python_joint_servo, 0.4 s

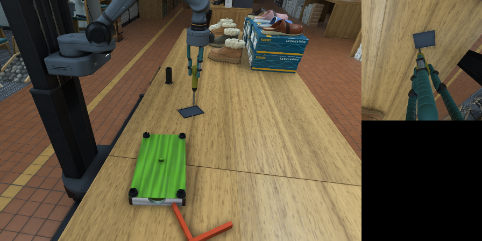R joints 9 -17 38 82 -20 71 11, 631 32 192, -1 0 -100, -38 -92 1, 34. Torso joints 750. Base. Camera 695 -981 610, -11 82 -57, 99 14 2
arm.servo_j([0.164, -0.305, 0.657, 1.437, -0.350, 1.241, 0.189])
arm.gripper.move(0.034)
torso.move(0.750)
base.move(0.000, 0.000, 0.000)

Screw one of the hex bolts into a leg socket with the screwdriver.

arm.servo_j([0.165, -0.308, 0.665, 1.441, -0.347, 1.229, 0.177])
arm.gripper.move(0.025)
